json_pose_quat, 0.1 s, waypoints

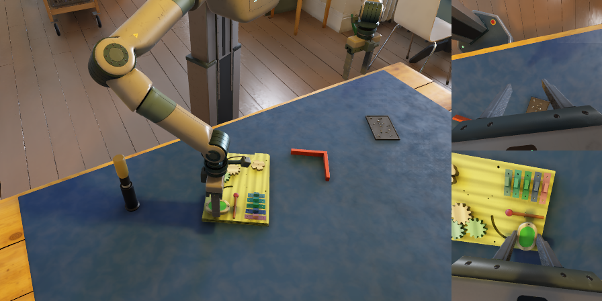R 365 -558 789, 0 -1 -100, 56 -83 1, 51. L 426 248 908, 0 0 -100, 43 90 0, 82. Base. Camera 849 -1100 1736, -46 56 -69, 77 63 0
{"right": {"position": [0.365, -0.558, 0.789], "rotation": [0.003, 0.957, 0.292, -0.001], "gripper": 0.051}, "left": {"position": [0.426, 0.248, 0.908], "rotation": [0.002, 0.218, 0.976, 0.001], "gripper": 0.082}, "base": [0.000, 0.000, 0.000]}

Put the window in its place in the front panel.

{"right": {"position": [0.365, -0.558, 0.790], "rotation": [-0.002, 0.958, 0.287, -0.002], "gripper": 0.041}, "left": {"position": [0.426, 0.248, 0.909]}, "base": [0.000, 0.000, 0.001]}
